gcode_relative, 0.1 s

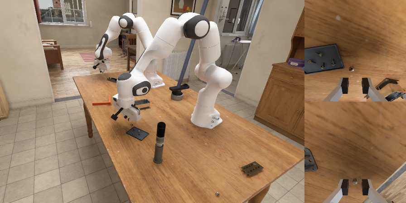R 427 -755 54, 0 0 -100, 48 -88 0, 24. L 540 215 70, -12 -14 -98, 34 -93 9, 24. Camera 879 1028 630, -47 -76 -45, -87 50 6

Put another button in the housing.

T1 G91 G1 X-0.1 Y0.0 Z0.0
T2 G91 G1 X-4.3 Y1.5 Z-3.4 A-2.1 B4.4 C6.0 S23.9
